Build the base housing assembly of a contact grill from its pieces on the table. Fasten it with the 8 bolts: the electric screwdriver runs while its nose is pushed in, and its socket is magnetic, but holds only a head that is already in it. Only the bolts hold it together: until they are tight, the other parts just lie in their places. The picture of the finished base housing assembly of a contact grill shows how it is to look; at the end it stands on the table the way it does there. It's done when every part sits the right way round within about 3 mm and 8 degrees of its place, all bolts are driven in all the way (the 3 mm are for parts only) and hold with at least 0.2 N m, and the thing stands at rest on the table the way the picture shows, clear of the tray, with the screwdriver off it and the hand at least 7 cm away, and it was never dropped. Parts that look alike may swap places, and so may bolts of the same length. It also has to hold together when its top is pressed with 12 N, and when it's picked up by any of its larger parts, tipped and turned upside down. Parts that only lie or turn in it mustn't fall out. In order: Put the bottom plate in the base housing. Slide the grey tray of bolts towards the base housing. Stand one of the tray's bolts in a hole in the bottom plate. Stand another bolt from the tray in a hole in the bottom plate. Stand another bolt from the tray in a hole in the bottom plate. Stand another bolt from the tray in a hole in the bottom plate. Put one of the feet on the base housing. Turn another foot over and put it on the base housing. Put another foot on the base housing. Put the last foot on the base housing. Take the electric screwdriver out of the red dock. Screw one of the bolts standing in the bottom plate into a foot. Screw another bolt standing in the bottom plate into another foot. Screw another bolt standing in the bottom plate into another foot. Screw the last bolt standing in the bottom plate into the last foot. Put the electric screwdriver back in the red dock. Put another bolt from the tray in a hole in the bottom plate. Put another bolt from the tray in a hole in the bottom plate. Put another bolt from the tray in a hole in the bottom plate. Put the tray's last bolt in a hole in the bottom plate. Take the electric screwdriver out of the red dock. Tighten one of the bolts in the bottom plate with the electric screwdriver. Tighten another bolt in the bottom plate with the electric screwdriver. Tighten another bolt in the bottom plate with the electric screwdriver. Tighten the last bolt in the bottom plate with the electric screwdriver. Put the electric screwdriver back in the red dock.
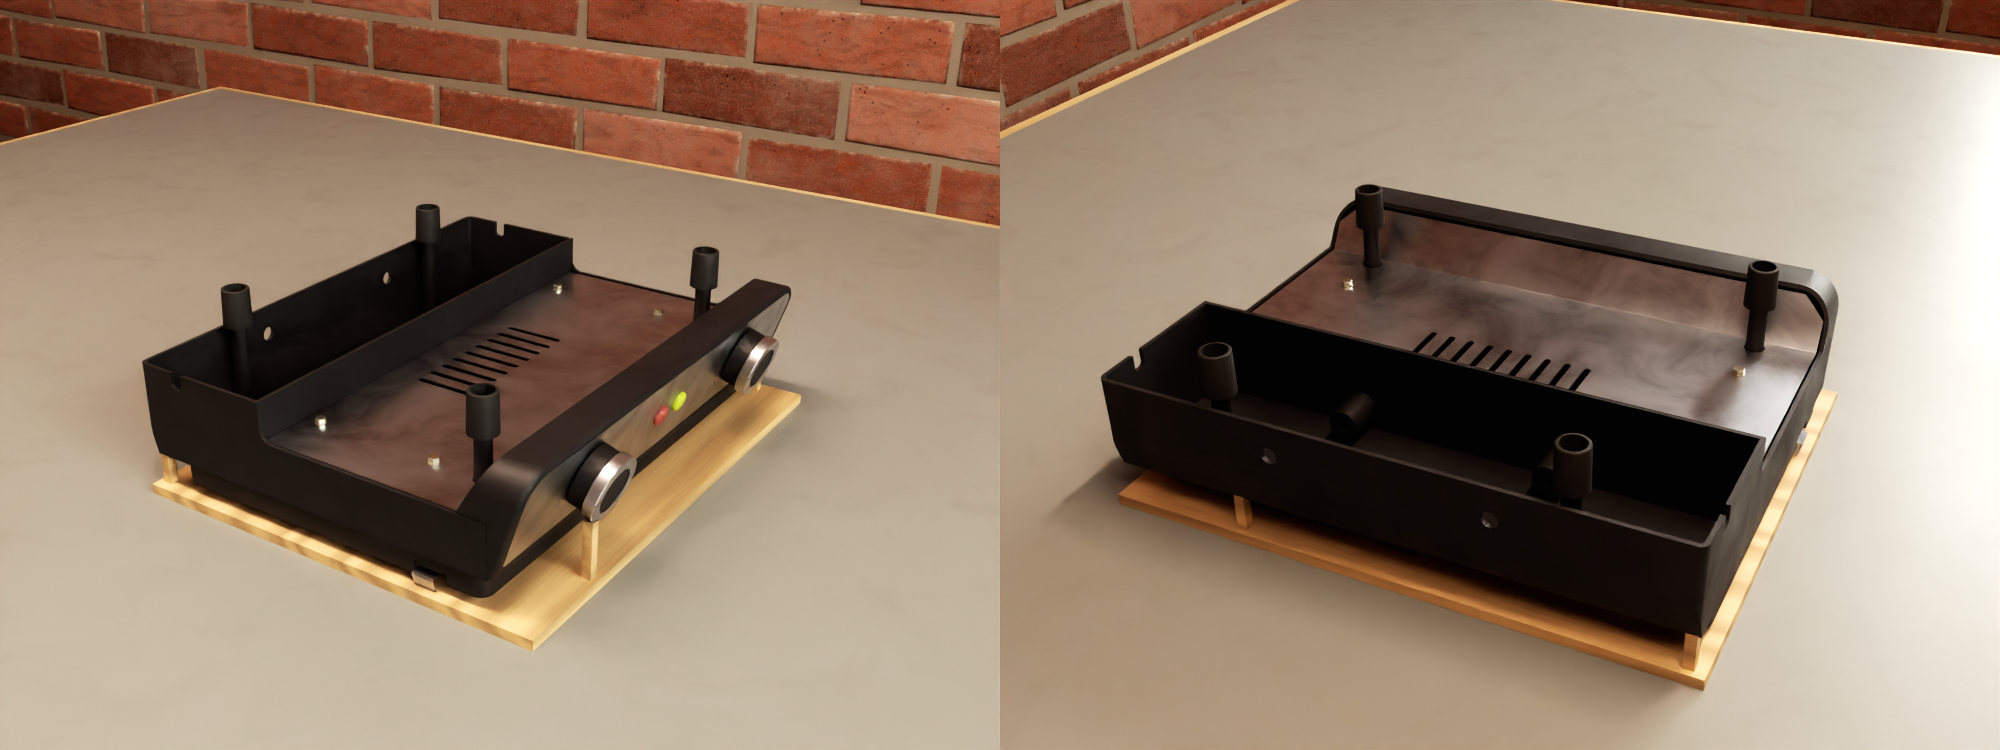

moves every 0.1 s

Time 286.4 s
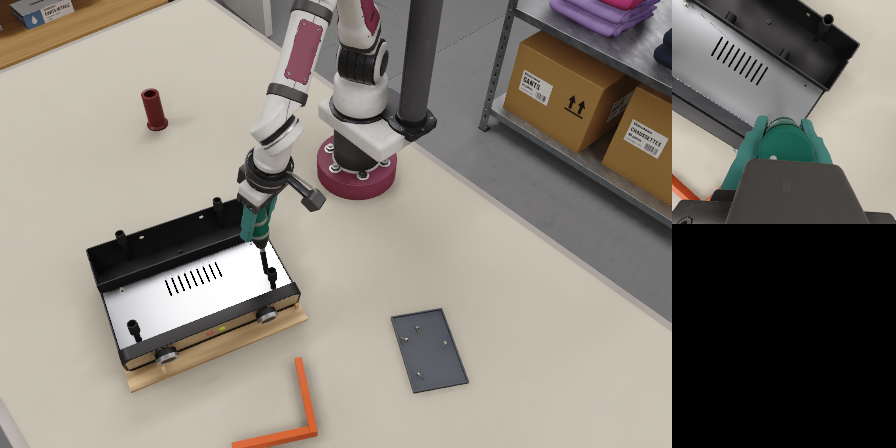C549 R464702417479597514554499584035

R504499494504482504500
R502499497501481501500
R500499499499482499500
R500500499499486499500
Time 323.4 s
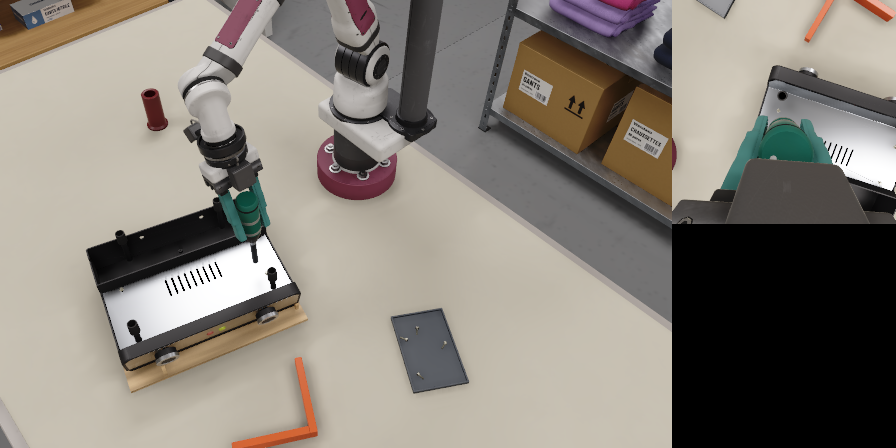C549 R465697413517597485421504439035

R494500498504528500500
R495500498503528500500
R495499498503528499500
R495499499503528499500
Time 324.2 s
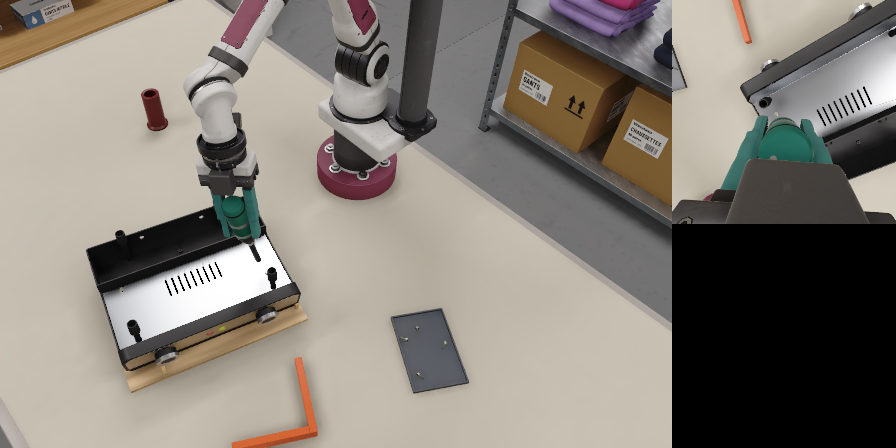C549 R461697411507599485402510515035

R495500499503527498500
R496500499502527497500
R496500499501524497500
R497500499501518498500
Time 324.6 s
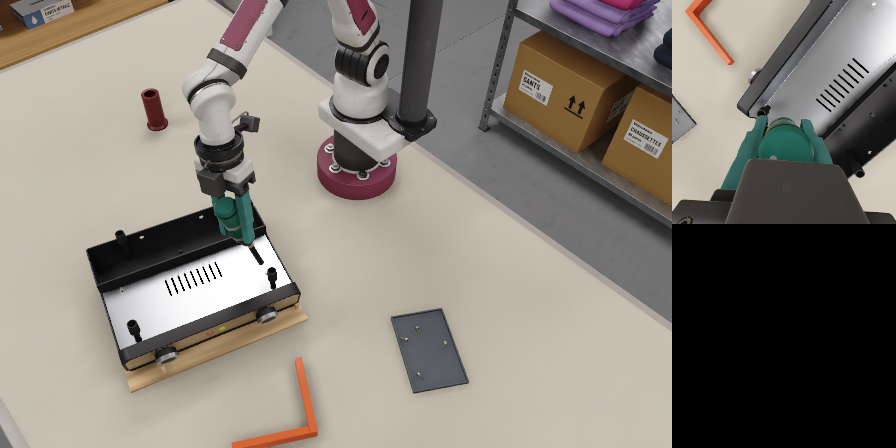C549 R459697410506599486414512550035

R498499499501512499500
R499499500
hold
hold
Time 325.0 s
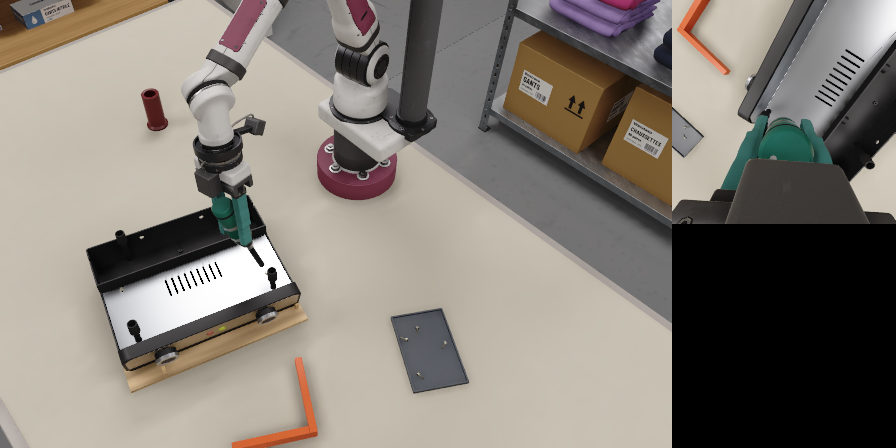C549 R458697409505599486420512559035

hold
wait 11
R500500500
R501504500
R502510500
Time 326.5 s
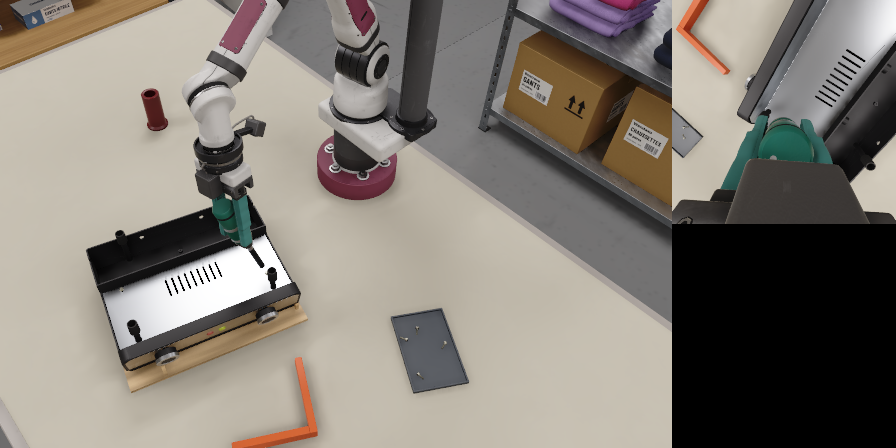C549 R458699409505599486420512559035

R503511500
R503510500
R502507500
R501505500
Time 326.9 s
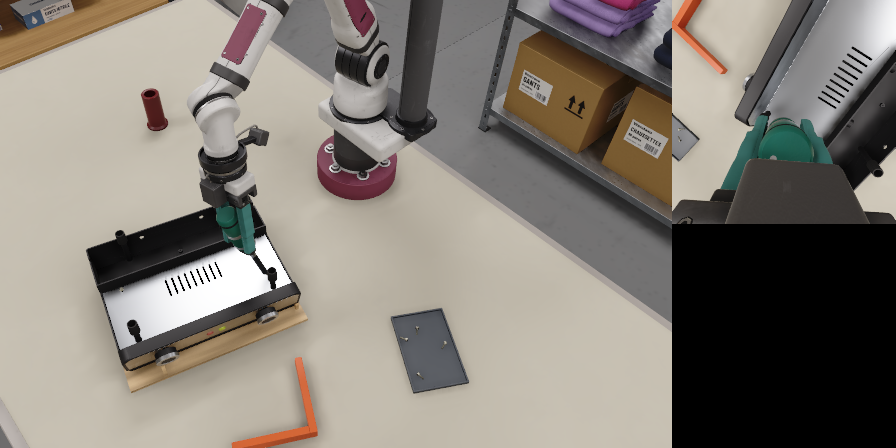C549 R459703409505599486420512559035

R501502501
R501500501
R501500501
R502499501
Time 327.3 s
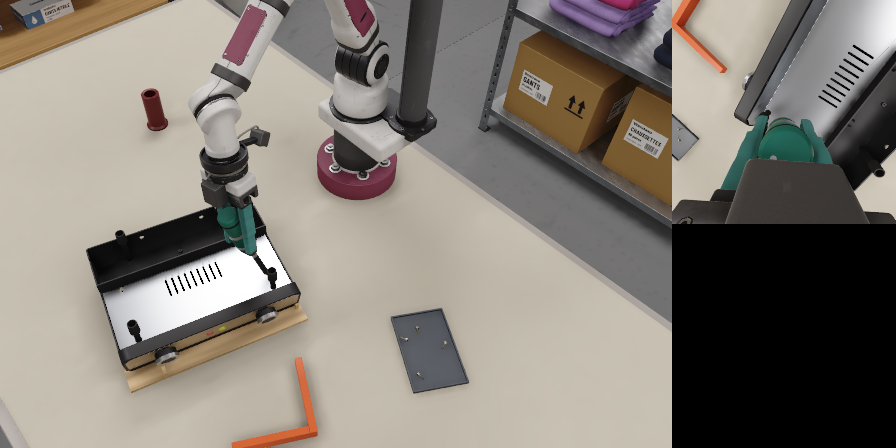C549 R460703410505599486420512559035

R505498502497497504500
R509497504494493509500
R512497504493489512500
R512497503494486512500
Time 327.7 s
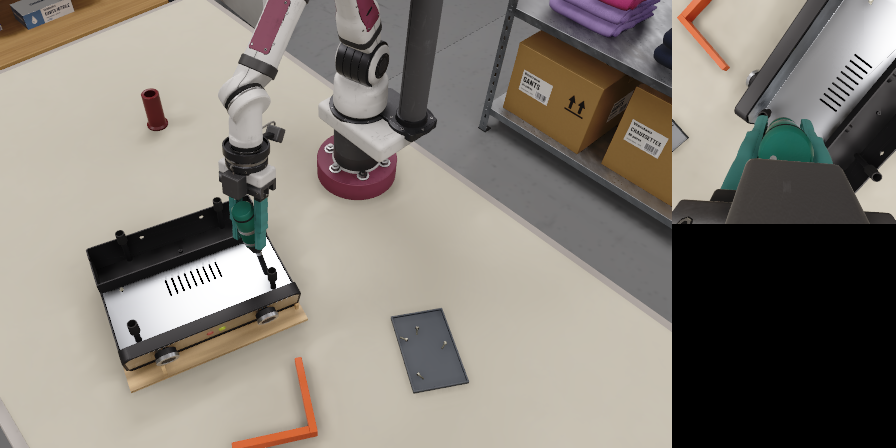C549 R464702411494597478413505549035

R511497503495484510500
R510497503495483509500
R507498502497482506500
R503498500499481502500
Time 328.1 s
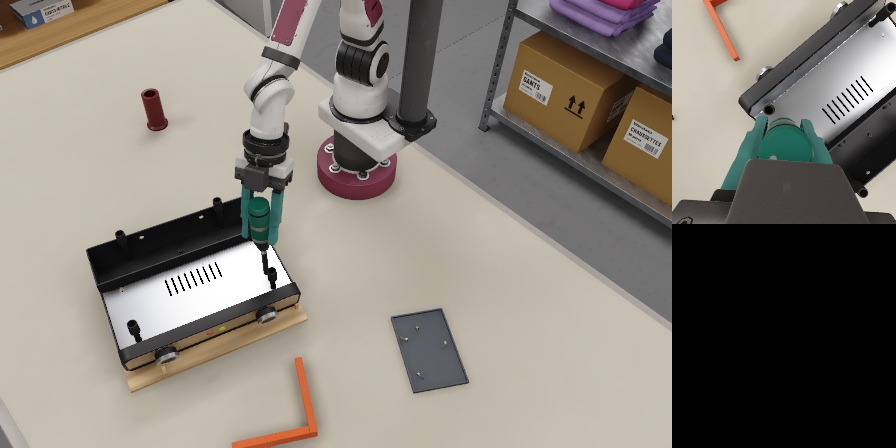C549 R468702413490595470404498526035

R501498500500483500500
R501498500500486500500
R500499500500497500500
R499499501500510500500
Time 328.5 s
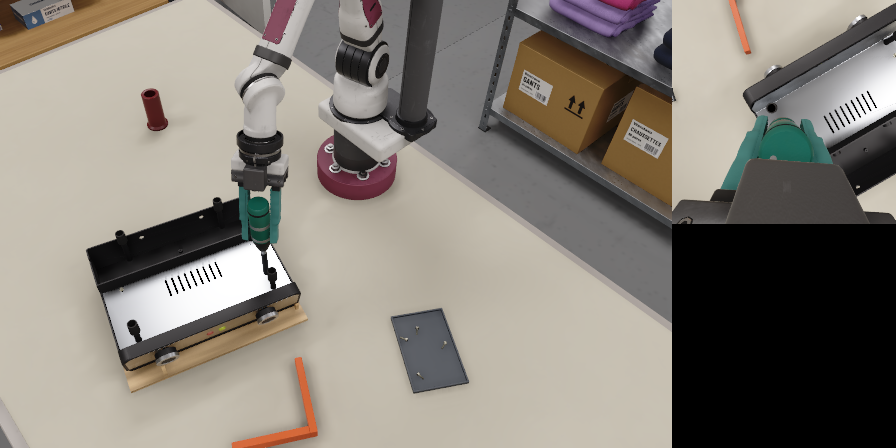C549 R468702413494595469401498515035

R499499501500518500500
R499498501500518500500
R500498500500504500500
R501499500500487500500
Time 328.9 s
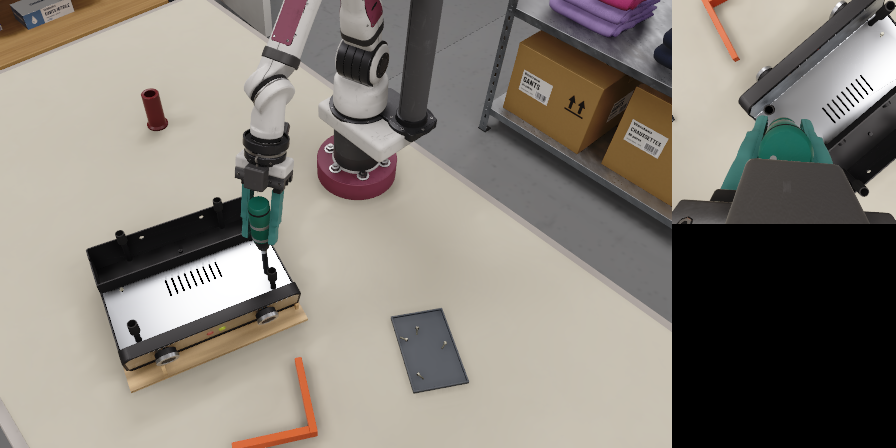C549 R468702413490595470404498528035

R502499500500477500500
R502499500500474500500
R502499500500474500500
R502499500500474500500
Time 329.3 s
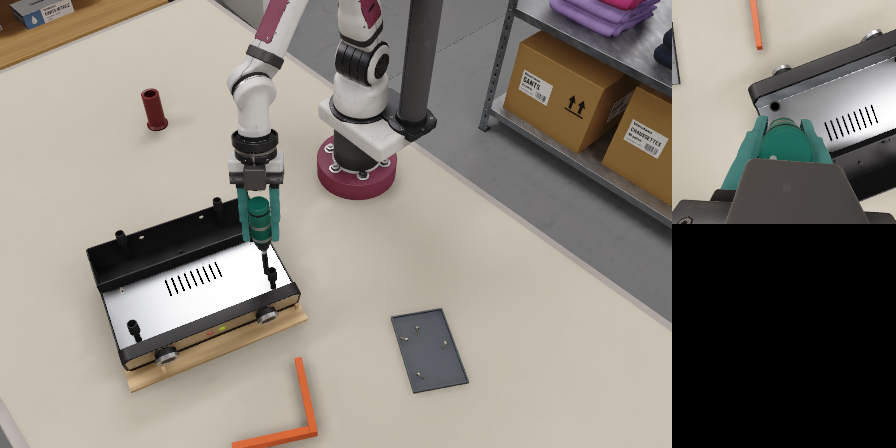C549 R469702413501595468400498492035

R502498500500474501500
R502498501500475500500
R501498501500475500500
R501498501500475500500
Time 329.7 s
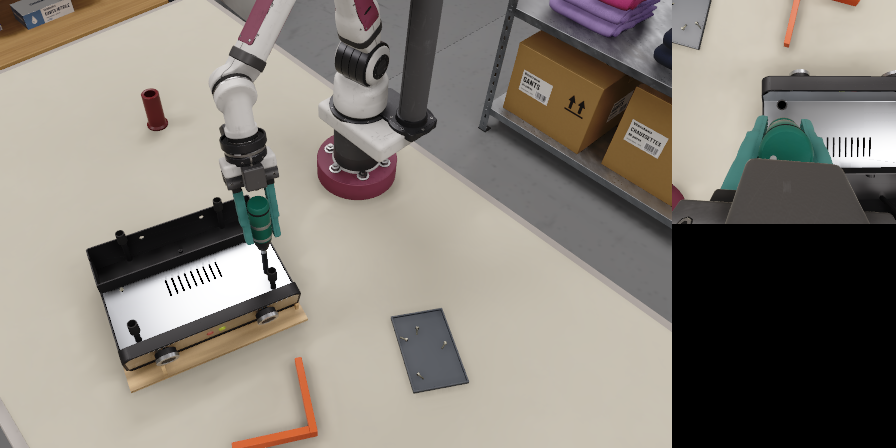C549 R469702414512595471410498457035

R502499501500474501500
R502500501500475501500
R501500502500475500500
R501500502500475500500
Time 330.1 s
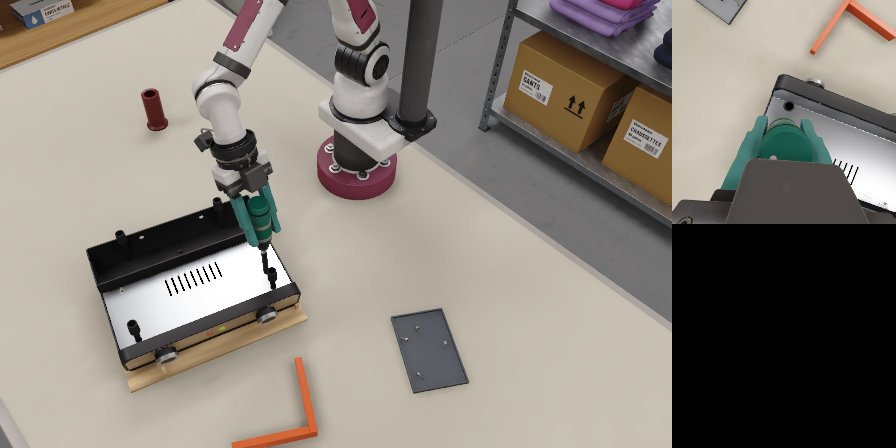C549 R470702415522595477431498428035

R501500502500474500500
R501499501500474501500
R501499501500475501500
R500499502500475500500
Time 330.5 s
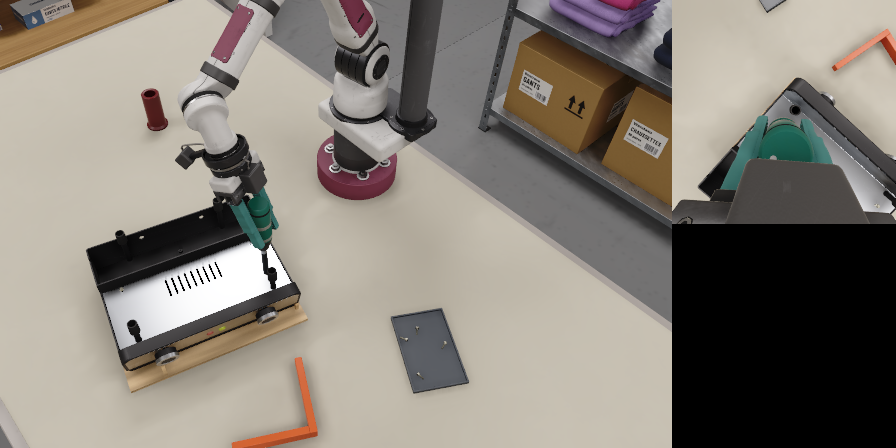C549 R470702416528595487462498408035

R500498502500475500500
R500498502499475501500
R500499502499475501500
R499498501500476500500
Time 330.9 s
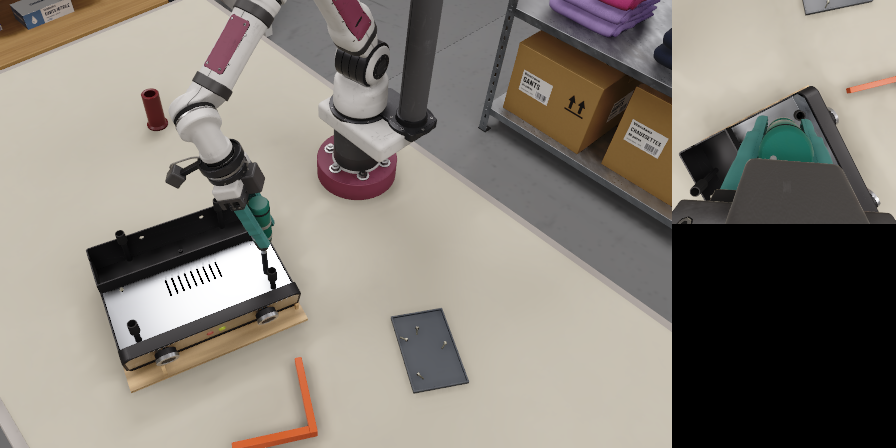C549 R470702417532595497497498400035

R499493500500484500500
R499487500
R500484500
R500485500500500500500
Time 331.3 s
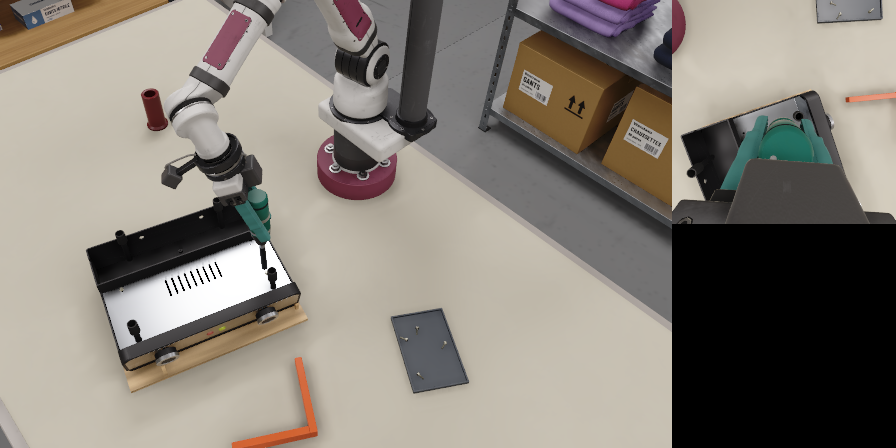C549 R469697417531595500507498400035

R500491500
R500496500
hold
hold
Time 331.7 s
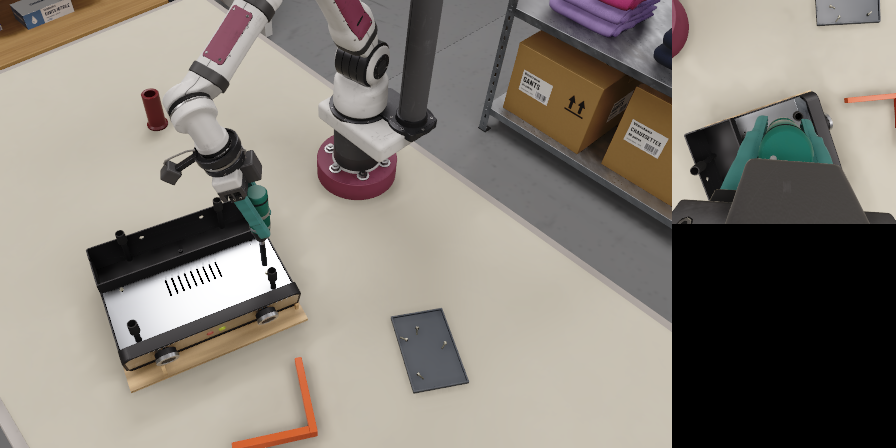C549 R469696417532595500507498400035

hold
hold
hold
hold
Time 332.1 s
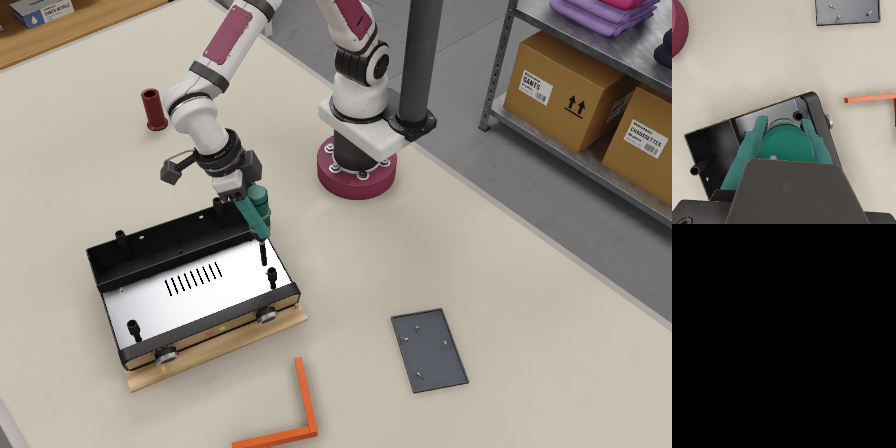C549 R469696417532595500507498400035

hold
hold
hold
hold
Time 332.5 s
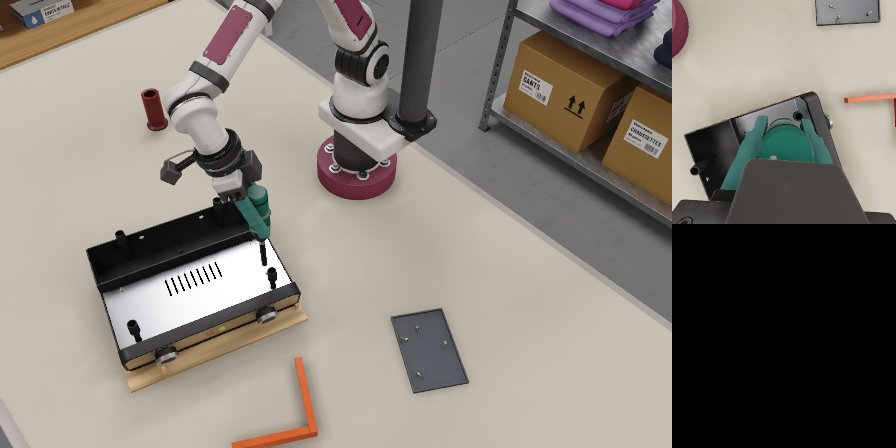C549 R469696417532595500507498400035

hold
hold
hold
hold
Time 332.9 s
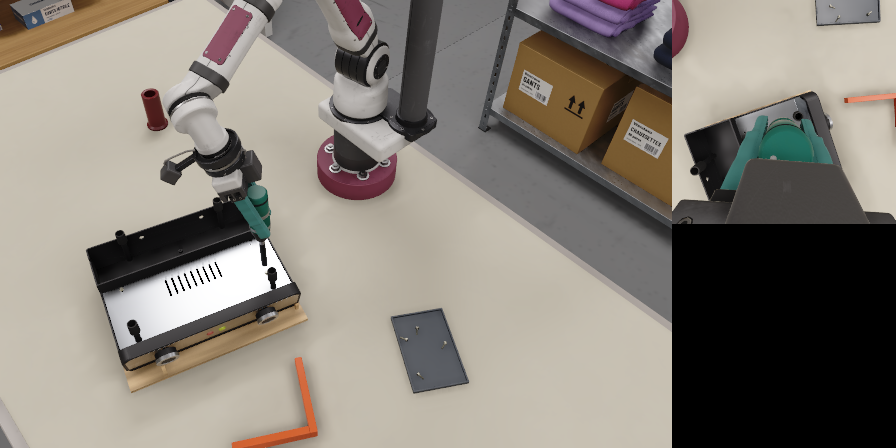C549 R469696417532595500507498400035

hold
hold
hold
hold
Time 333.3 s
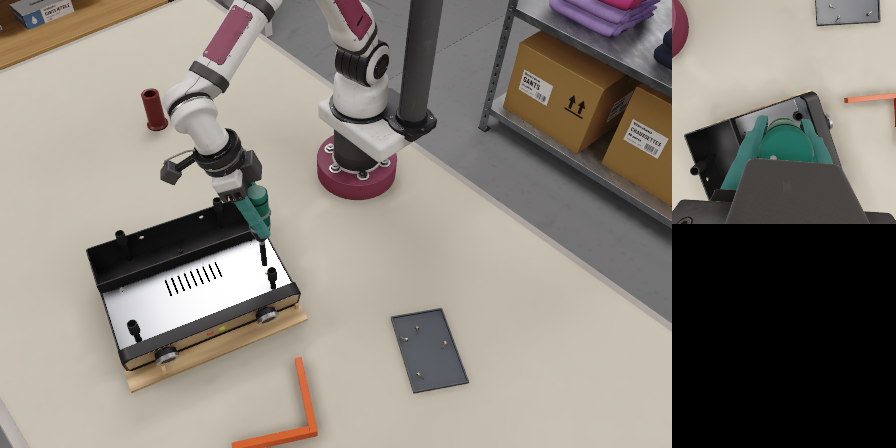C549 R469696417532595500507498400035

hold
hold
hold
hold
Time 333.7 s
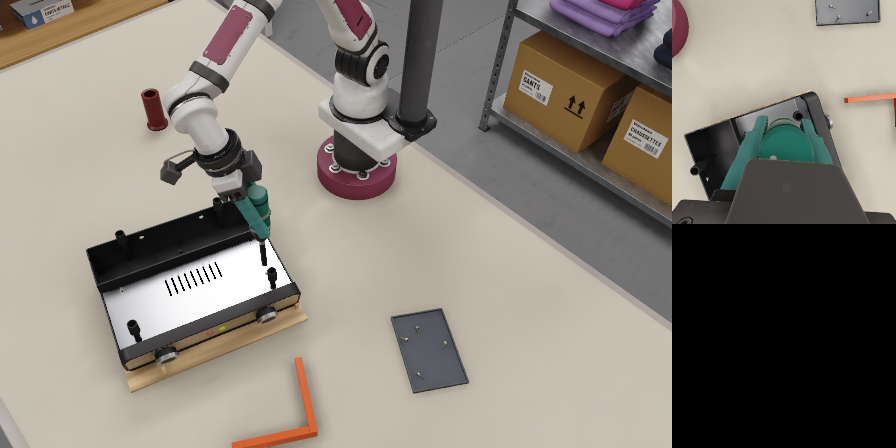C549 R469696417532595500507498400035

hold
R500499500500502500500
R499500499501508501500
R497500498501516502500
